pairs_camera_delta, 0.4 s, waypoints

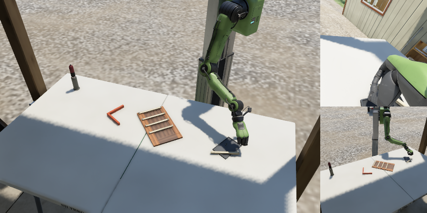R 467 214 1523, 9 84 54, 9 53 -84, 0, tips 18 40 106, 19 52 108, 7 43 69, -10 41 61. Base. Camera 1197, -1 -76 -65

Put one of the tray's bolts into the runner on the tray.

position x=+28 y=-2 z=-29 rotation rx=-8.3 ry=-13.1 rz=-4.2 thumb thumb_x=+0 thumb_y=+3 thumb_z=-1 index index_x=+0 index_y=-3 index_z=-2 middle middle_x=+0 middle_y=+0 middle_z=+1 ring ring_x=+0 ring_y=-1 ring_z=+0 | base forward=+0 left=+0 turn_left=+0.0
